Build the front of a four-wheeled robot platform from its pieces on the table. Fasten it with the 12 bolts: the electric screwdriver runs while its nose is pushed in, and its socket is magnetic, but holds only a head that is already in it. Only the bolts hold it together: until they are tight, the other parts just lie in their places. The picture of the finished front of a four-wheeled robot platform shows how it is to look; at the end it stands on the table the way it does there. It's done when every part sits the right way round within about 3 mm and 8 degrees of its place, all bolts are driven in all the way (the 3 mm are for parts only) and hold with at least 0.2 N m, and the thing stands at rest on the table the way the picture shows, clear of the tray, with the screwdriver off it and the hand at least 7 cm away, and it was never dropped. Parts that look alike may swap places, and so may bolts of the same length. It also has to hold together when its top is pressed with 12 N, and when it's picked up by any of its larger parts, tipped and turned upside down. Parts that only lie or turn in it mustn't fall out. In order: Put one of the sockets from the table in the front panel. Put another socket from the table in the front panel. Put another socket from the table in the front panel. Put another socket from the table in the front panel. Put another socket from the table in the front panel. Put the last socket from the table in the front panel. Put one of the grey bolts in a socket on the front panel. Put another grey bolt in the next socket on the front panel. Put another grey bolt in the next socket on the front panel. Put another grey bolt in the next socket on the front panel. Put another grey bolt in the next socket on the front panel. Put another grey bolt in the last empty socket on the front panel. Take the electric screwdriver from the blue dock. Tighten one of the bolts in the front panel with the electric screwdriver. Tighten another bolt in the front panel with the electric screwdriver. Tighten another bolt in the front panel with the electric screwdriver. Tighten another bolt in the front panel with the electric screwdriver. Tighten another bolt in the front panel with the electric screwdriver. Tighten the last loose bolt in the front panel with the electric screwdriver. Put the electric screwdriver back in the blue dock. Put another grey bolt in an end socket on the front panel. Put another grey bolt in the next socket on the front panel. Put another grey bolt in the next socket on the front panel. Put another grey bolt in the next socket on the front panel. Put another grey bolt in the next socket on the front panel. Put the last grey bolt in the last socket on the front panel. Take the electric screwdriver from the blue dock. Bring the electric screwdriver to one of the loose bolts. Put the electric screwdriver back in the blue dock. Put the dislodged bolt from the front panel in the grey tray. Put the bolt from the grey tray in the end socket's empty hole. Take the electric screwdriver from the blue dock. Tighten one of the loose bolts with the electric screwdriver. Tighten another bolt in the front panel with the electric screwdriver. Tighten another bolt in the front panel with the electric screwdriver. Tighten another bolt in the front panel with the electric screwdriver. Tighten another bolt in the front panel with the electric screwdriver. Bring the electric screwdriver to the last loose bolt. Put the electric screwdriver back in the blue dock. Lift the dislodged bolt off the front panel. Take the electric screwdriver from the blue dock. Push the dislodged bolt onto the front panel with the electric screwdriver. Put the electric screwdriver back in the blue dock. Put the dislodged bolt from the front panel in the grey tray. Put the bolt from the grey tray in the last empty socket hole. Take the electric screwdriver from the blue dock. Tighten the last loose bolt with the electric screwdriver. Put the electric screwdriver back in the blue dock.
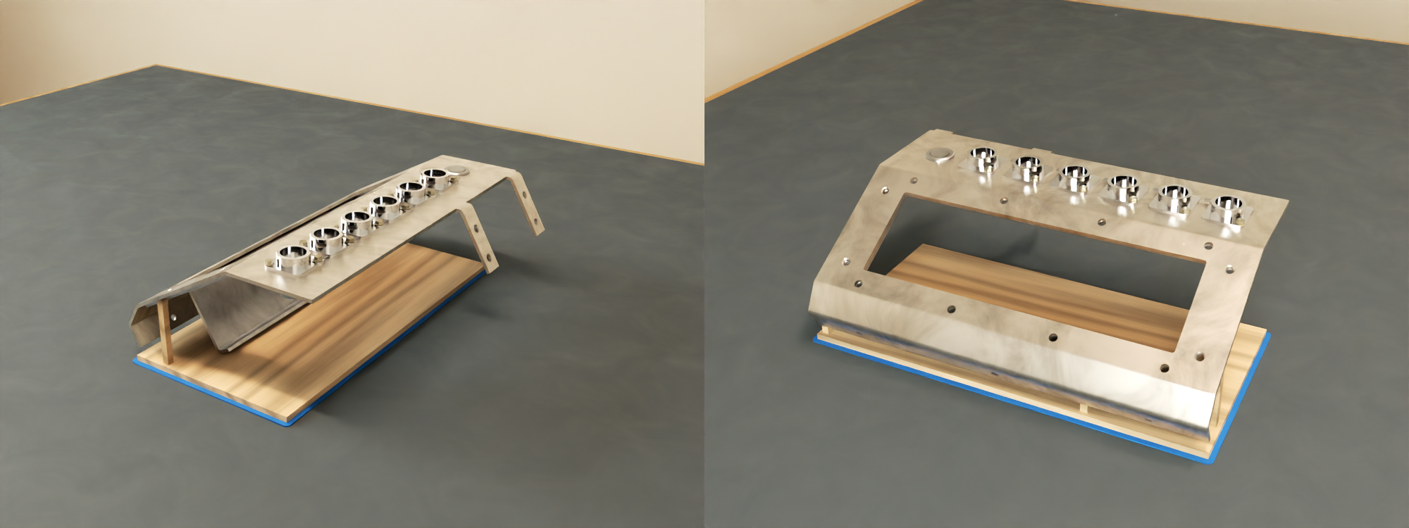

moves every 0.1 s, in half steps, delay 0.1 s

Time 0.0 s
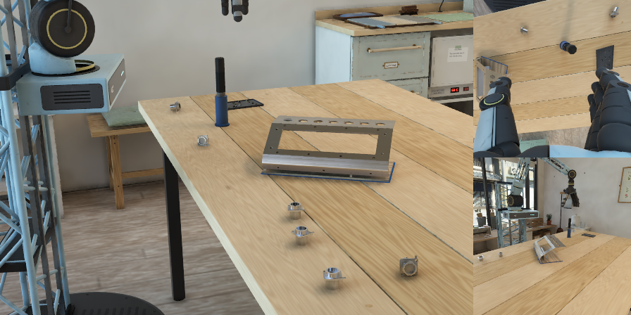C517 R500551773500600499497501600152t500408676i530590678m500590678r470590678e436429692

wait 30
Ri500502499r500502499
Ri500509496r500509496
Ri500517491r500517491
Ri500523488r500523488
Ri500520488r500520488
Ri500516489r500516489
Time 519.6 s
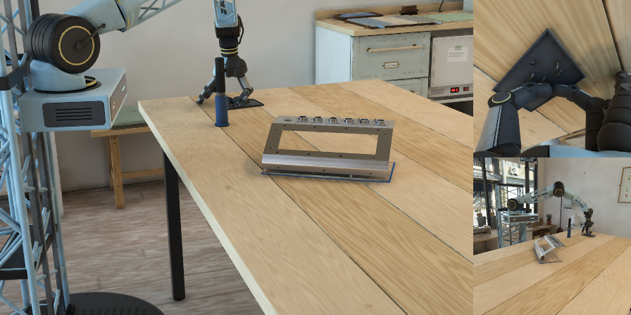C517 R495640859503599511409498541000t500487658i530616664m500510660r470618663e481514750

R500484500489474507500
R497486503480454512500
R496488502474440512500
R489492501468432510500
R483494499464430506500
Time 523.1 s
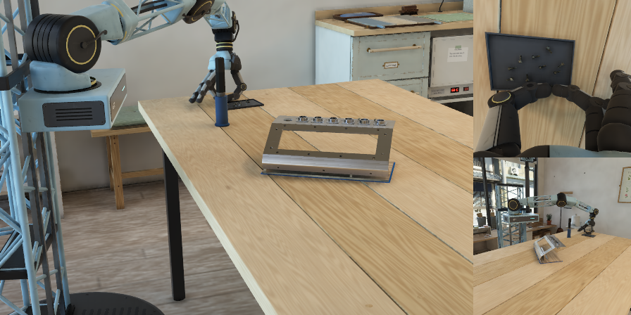C517 R489638860499596471407489465000t500487658i530611667m500510660r470617664e466540771

hold
R500498500
R500496500
R500494500
R501490498
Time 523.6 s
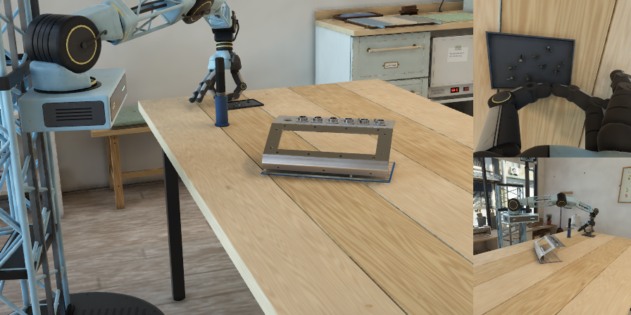C517 R489638860499596471407489465000t500487658i530611667m500509659r470617664e465540771

R501486496t500502499
R502484491m500498499
R507486485e518484484
R510490482
R510494482
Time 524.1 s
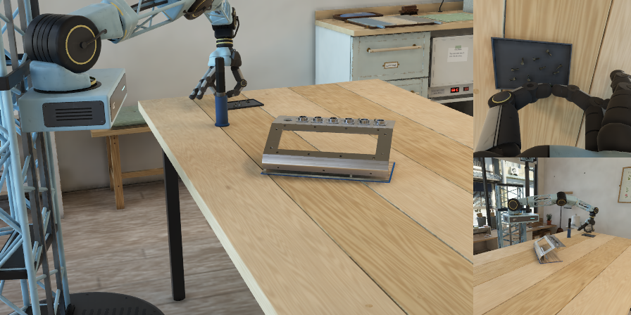C517 R490634859500596472407489465000t500488657i530611667m500509659r470617664e467536769

R503496490
hold
hold
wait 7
Rt500501500
hold
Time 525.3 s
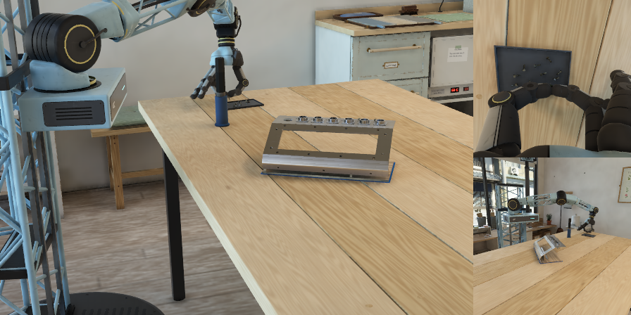C517 R491634857499596472407489465000t500488657i530611667m500509659r470617664e470534767

hold
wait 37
R501498498
R506488487
R513476472
R524466450500504500500
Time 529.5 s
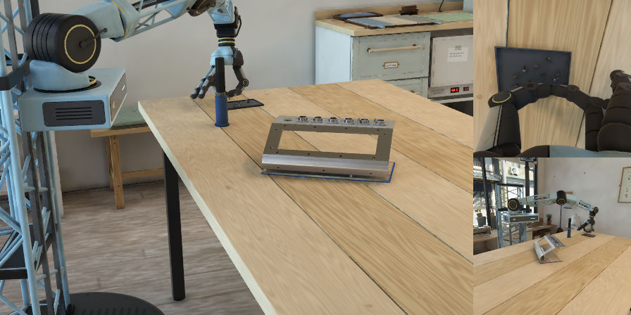C517 R491633856500596471407489465000t500488658i530611667m500509659r470617664e470533766

R532462428500510500500
R541460414502532501500
R544458407502560504500e562444411
R544460409501580506500
R541464414501588506500
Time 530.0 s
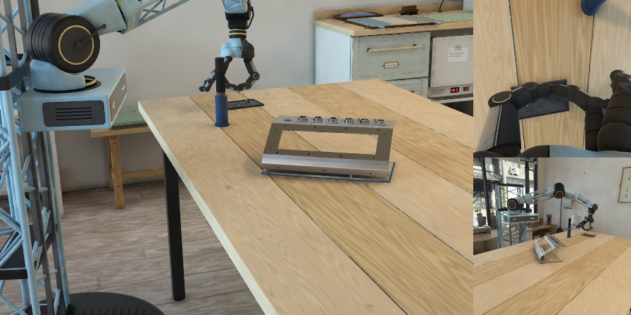C517 R500623837493596474401490488000t500488658i530611667m500509659r470617664e483516748

R535464420501588506500
R533468426502588504500
R532474430502590504500
R530478433502590504500e521444406
R530482436505588504500
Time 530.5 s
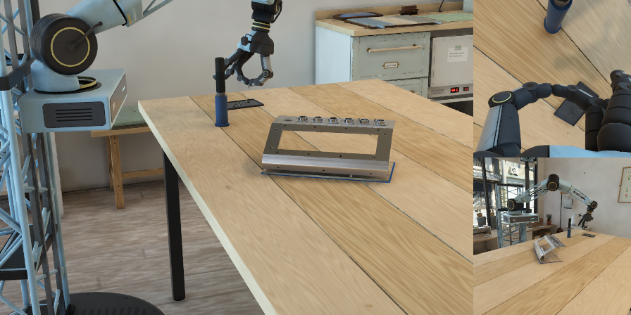C517 R509615816475596489424487564000t500488658i530611667m500509659r470617664e493500724

R527482437504588501500
R524484437504588501500
R523486438504588501500
R524488440504588501500
R522488443503586500500
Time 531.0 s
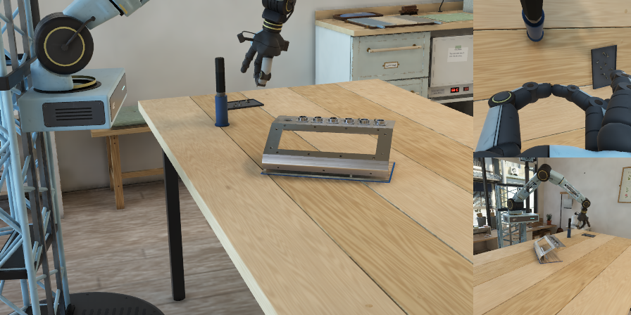C517 R516611800476596515496484599000t500488658i530611667m500509659r470617664e491482702

R522490443503586497500
R522492443503586497500
R522492443503586497500
R523492444500586497500
R522492448500582497500
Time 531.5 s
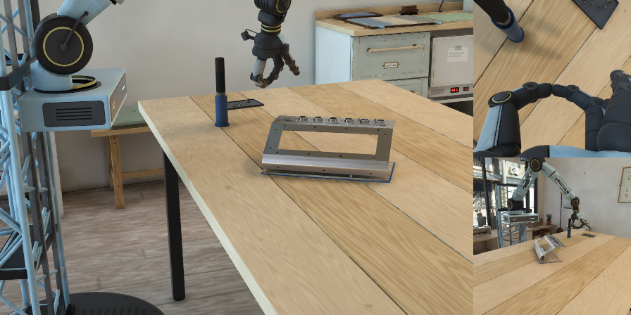C517 R523609785497596529569481570000t500488658i530611667m500509659r470617664e477464695

R520494454500574497500
R517494457498568496500
R515494463498562496500
R511494468497558497500e445484548
R513494466497558497500e453490544
